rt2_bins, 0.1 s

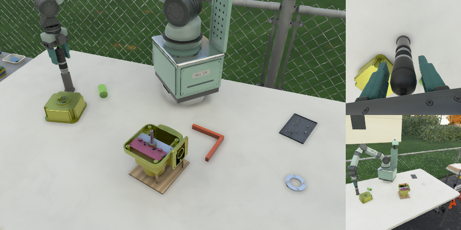R 470 -241 167, -1 0 -100, -87 -50 0, 54. Camera 514 995 810, -32 -69 -65, -91 42 0

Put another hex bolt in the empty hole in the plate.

0 127 128 143 128 128 128 108
